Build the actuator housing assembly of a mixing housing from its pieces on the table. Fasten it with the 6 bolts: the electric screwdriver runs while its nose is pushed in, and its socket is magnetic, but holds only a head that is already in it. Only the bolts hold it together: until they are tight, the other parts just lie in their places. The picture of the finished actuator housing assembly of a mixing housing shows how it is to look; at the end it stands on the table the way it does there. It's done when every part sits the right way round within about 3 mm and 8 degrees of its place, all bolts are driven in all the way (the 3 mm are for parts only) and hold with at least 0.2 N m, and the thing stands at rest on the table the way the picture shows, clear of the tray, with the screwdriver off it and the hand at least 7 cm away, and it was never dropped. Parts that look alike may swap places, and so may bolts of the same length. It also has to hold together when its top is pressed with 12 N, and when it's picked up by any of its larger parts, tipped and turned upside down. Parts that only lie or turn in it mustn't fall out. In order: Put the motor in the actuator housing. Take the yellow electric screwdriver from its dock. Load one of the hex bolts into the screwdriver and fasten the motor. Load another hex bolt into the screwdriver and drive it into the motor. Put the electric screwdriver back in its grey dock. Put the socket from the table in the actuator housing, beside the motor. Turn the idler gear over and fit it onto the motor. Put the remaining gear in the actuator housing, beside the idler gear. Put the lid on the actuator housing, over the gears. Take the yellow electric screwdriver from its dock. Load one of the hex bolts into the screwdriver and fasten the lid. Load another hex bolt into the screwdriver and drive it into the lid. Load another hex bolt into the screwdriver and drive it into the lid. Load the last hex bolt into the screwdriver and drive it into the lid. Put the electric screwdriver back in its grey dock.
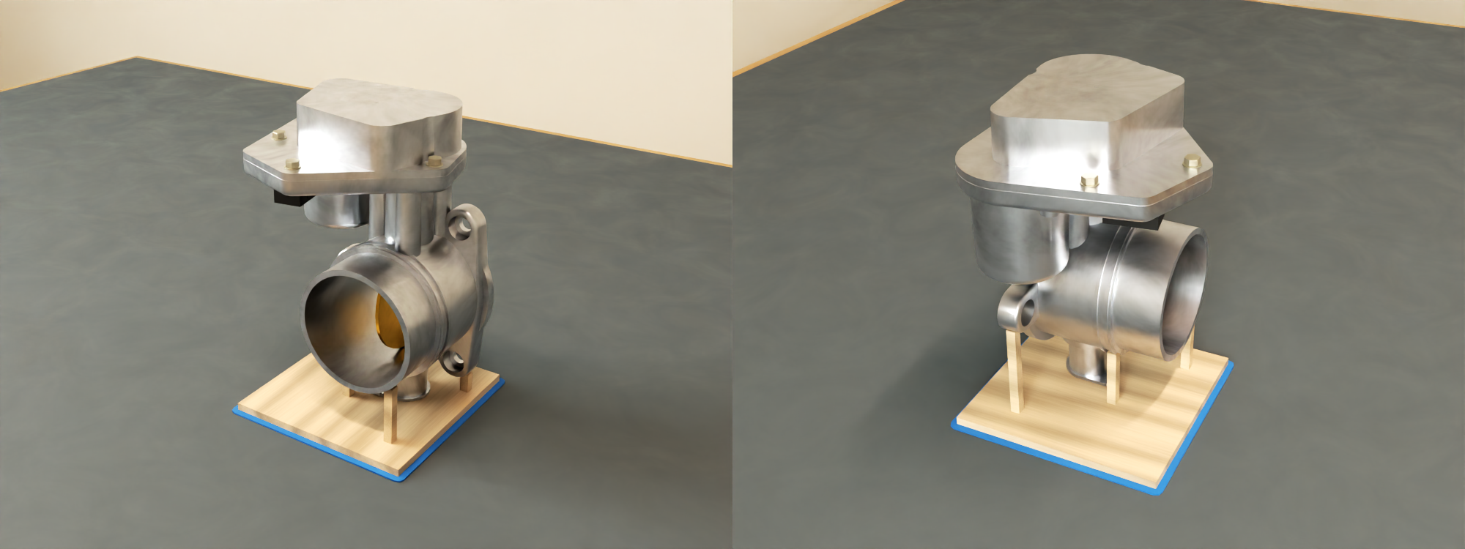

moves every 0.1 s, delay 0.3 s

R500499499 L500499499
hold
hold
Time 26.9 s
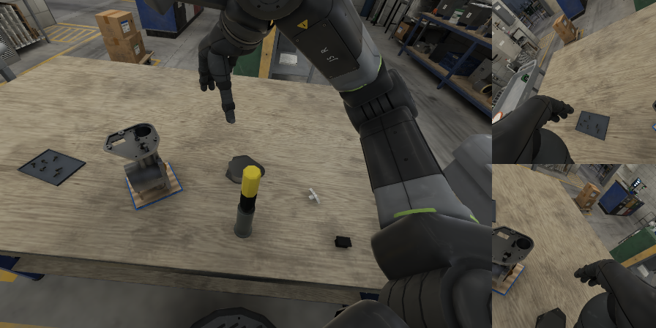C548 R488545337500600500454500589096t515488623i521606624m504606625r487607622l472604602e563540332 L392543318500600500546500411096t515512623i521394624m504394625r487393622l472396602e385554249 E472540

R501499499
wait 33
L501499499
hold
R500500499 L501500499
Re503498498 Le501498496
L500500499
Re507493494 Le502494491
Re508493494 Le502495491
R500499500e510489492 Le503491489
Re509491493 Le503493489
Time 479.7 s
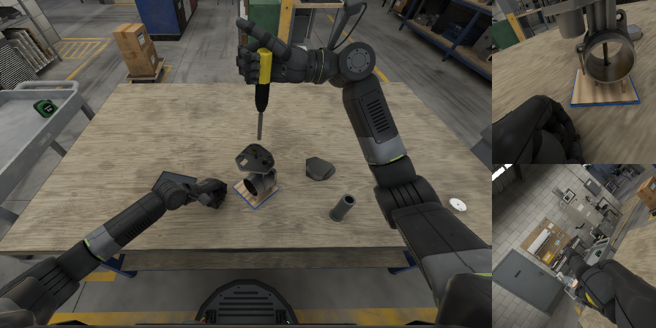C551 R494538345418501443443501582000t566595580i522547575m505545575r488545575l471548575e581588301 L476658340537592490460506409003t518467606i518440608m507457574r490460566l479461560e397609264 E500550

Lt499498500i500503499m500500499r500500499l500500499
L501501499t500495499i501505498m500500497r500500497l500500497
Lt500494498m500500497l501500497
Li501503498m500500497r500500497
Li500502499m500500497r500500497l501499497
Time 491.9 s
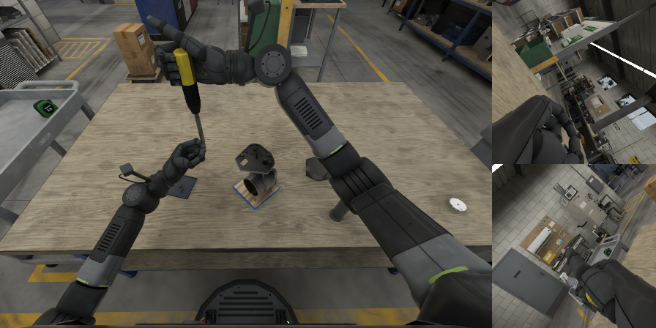C551 R455537341418501443443501582000t566595580i522547575m505545575r488545575l471548575e558584309 L470599350596477513514500401000t519460605i519446607m507455563r490457556l478458551e408620244 E500550

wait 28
L501495499502499501500
L501491499503498502500
L500488499504498502500
L500489499
L500491499501499501500
hold
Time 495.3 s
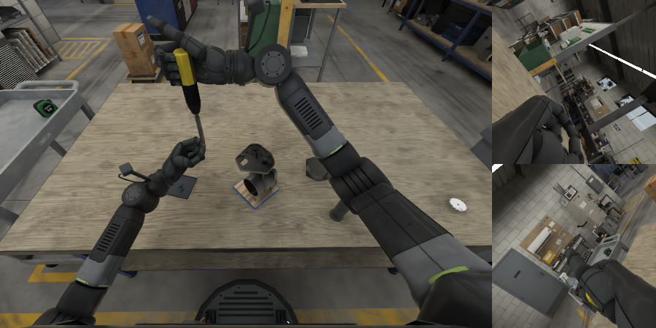C551 R455537341418501443443501582000t566595580i522547575m505545575r488545575l471548575e558584309 L470596350597478514516504401000t519460605i519446607m507455563r490457556l478458551e408620244 E500550

hold
hold
hold
hold
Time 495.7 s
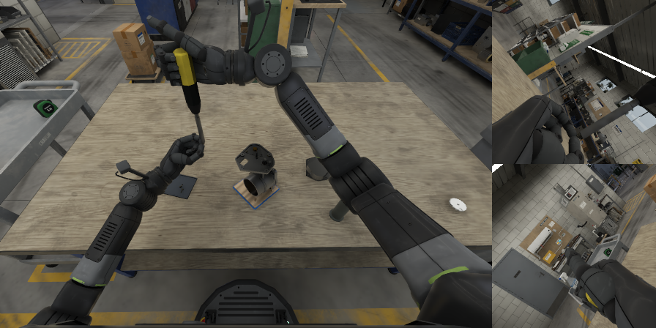C551 R455537341418501443443501582000t566595580i522547575m505545575r488545575l471548575e558584309 L470595350597479515516505401000t519460605i519446607m507455563r490457556l478458551e407619245 E500550

hold
L502497499
hold
hold
L501498498
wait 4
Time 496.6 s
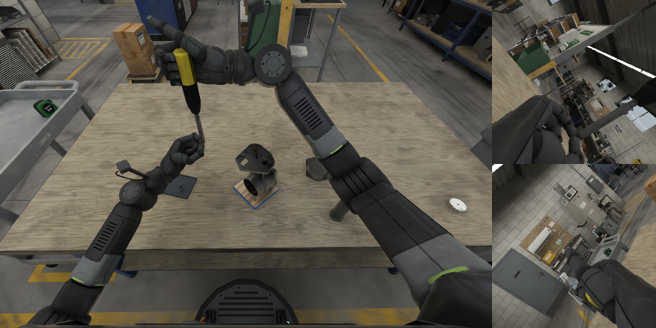C551 R455537341418501443443501582000t566595580i522547575m505545575r488545575l471548575e558584309 L470594350597479515516505401000t519460605i519446607m507455563r490457556l478458551e406619245 E500550

hold
hold
L501497499
hold
hold
hold
L501499499
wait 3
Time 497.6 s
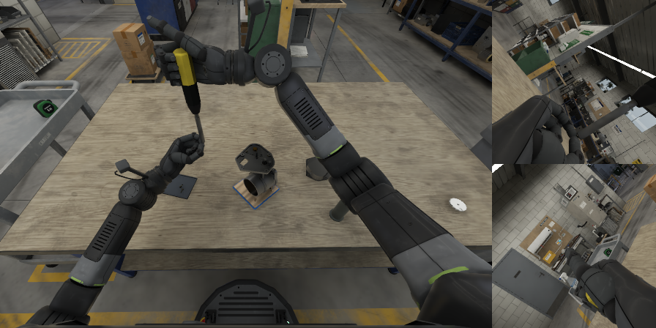C551 R455537341418501443443501582000t566595580i522547575m505545575r488545575l471548575e558584309 L470594350597479515516505401000t519460606i519446607m507455563r490457556l478458551e406619245 E500550

hold
hold
hold
hold
hold
hold
hold
hold
hold
Lt500496497
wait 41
Lt499496497
hold
hold
hold
hold
L501500499t500496498i500503499
Lt500499500i500501500
Lt500501500i500499500
Lt500502500i500498500
Lt500502500i500498500
